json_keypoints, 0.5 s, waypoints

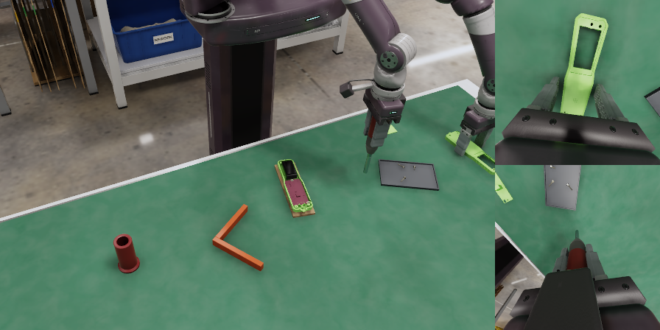R 515 32 937, -1 -1 -100, 97 -24 -1, 32. L 525 394 775, -1 0 -100, 3 -100 0, 67. Base. Camera 1165 -625 1682, -64 32 -69, 44 90 1
{"right": {"points": [516.7, 33.0, 1057.3, 489.9, 37.9, 937.5, 540.6, 25.4, 937.1]}, "left": {"points": [525.7, 394.4, 894.5, 526.6, 350.8, 774.6, 523.7, 437.9, 774.5]}, "base": [0.0, 0.0, 0.000]}

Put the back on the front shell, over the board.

{"right": {"points": [516.5, 33.0, 1058.3, 494.6, 36.7, 938.5, 535.6, 26.6, 938.1]}, "left": {"points": [525.4, 394.3, 896.9, 525.9, 361.6, 776.9, 523.7, 426.7, 776.9]}, "base": [0.0, 0.2, 0.000]}
